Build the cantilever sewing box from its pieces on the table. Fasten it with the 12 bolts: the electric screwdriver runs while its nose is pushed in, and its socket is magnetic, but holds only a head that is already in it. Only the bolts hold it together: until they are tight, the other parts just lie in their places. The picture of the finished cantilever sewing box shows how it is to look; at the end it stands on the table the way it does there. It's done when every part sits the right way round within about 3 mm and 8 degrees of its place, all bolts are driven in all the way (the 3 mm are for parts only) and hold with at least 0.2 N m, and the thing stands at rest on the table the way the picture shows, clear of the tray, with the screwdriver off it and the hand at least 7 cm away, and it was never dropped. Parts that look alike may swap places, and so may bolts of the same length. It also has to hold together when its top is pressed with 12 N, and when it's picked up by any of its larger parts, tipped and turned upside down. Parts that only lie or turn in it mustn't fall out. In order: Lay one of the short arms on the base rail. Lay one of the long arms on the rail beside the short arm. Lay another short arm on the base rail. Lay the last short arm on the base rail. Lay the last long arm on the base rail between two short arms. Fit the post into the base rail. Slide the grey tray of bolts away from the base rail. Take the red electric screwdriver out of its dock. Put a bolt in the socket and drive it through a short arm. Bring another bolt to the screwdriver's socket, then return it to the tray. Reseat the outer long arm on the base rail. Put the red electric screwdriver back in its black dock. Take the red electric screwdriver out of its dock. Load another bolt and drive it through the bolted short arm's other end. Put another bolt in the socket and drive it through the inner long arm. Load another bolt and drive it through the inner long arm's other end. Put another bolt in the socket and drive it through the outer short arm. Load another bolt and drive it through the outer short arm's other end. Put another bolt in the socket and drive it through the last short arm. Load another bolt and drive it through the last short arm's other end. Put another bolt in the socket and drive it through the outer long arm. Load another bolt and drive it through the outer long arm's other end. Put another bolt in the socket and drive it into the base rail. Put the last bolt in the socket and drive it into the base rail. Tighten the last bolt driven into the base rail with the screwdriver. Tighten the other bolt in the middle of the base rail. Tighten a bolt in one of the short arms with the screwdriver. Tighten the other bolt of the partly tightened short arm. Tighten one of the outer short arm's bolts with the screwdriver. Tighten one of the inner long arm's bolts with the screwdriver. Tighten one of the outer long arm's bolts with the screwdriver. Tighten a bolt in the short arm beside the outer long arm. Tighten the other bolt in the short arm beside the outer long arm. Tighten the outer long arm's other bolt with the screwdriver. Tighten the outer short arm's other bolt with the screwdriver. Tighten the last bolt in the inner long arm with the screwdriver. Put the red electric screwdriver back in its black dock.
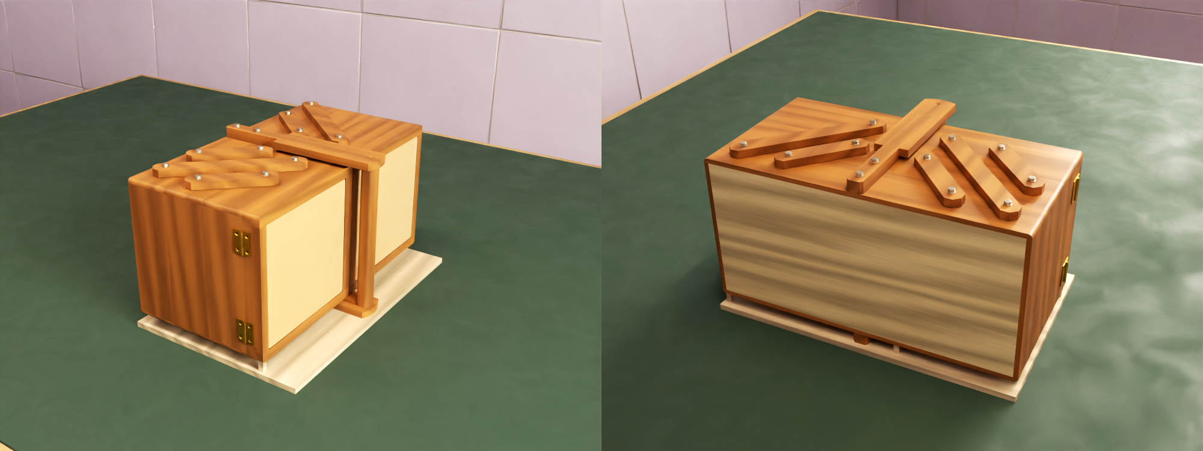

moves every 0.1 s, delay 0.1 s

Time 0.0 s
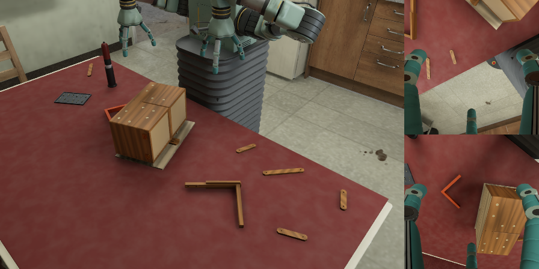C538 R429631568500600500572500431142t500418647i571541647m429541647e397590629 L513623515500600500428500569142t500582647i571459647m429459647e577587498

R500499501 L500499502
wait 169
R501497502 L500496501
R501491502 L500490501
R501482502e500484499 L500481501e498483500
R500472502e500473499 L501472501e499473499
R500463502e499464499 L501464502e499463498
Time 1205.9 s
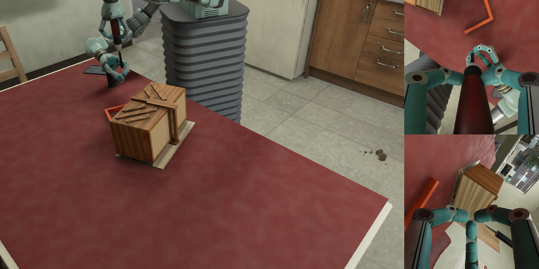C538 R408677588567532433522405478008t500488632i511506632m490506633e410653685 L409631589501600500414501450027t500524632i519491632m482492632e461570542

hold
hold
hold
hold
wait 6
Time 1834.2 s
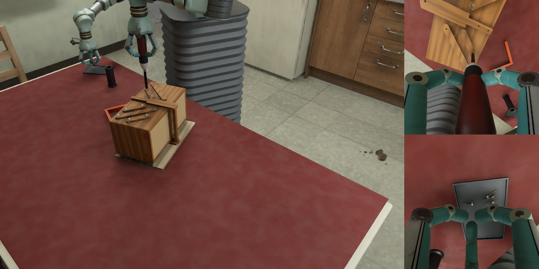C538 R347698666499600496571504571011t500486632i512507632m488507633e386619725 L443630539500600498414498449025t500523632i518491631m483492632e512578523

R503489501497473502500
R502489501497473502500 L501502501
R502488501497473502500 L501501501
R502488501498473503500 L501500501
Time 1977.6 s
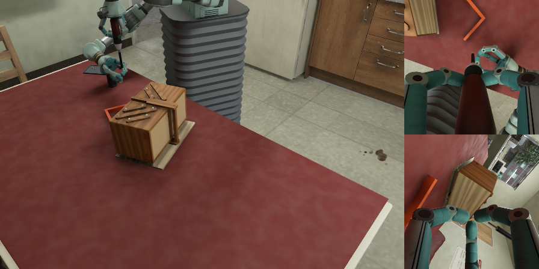C538 R405677590570523433518403486009t500488633i511506633m489506633e404646686 L411628583500600498402499482025t500523632i518491632m483491632e464571538

R481490536500489524500 L539481445497492500500
R480495537500489525500i501500500 L540481444497491500500
R478498538500488525500i501500500 L541482445497491500500
R477500539500487524500 L542482446498491500500
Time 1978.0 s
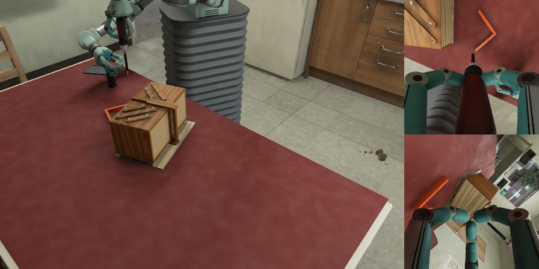C538 R400674600569539440542410489009t500488633i510506633m489506633e397640695 L421623567499600495403498474025t500523632i518491632m483491632e481569531

R476501540500487524500 L544483447499491500500
R476501539501487524500t500499500 L545483447499491500500
R475501539501486524500 L548486448500490500500
R475501539501486523500 L551490449501490500500
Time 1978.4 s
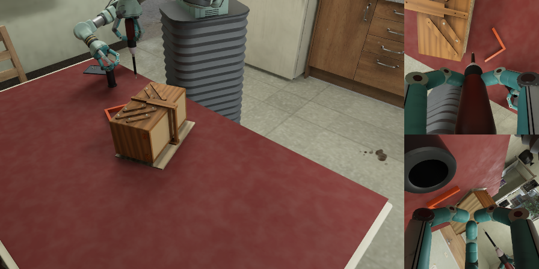C538 R392675612565556449564423496009t500487633i511506633m489506633e392633702 L434619550499600493406497465025t500522632i518491632m483492632e498569526

R474503540502485523500 L553494451502490499500
R474504541502485522500 L553497452503490499500
R474507541503484522500 L551503457503491500500
R473509542503484522500i501501500m499501500 L546511462503492500500
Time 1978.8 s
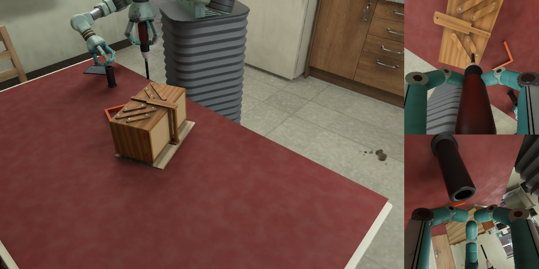C538 R385677623556572459580441505010t500487633i511506633m489506633e388625708 L448617534500600495410498456025t500522632i518491632m483492632e516574524

R473510542503484522500 L536516473502494500500
R473511543504484522500 L523516484
R472511543504483521500 L512512494
R471512544505483521500t500499500
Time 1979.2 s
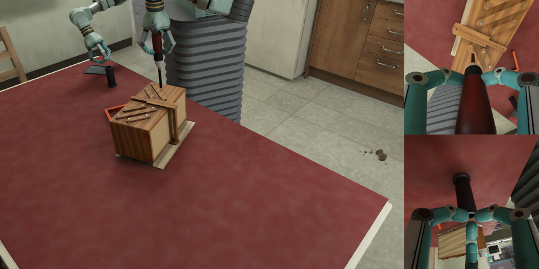C538 R376680636544584470590459518011t500487633i512507633m489507633e386620714 L460621524500600499414499449025t500522632i518491632m483492632e528581524

R470512544505482520500
R470511544506482520500
R471510544506482520500
R472510545507482520500
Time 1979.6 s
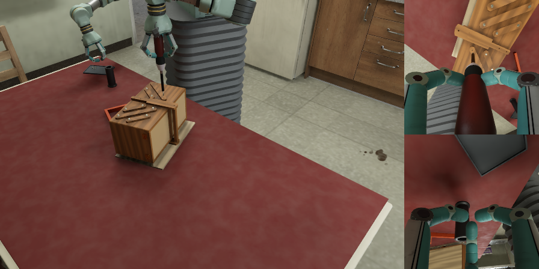C538 R367685649530594481592477532012t500486633i512507633m488507633e384615720 L461623523501600498414500449025t500522632i518491632m483492632e529583524

R472510546507482519500
R472511547508482519500
R474510544507483517500
R477508538507485514500
